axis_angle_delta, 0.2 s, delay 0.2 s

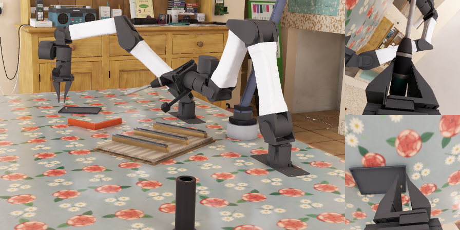R 474 -522 49, 6 2 -100, 96 -29 5, 16. L 190 -197 163, 14 -98 10, 48 15 87, 34. Camera 938 1542 473, -40 -89 -22, -92 40 2

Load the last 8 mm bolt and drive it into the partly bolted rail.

right position: -2.8 -5.2 -1.2; rotation: -0.09 0.30 -0.95 10.4; gripper: 1.2
left position: 0.3 0.0 -0.2; rotation: 0.10 -0.66 0.74 1.9; gripper: 2.4
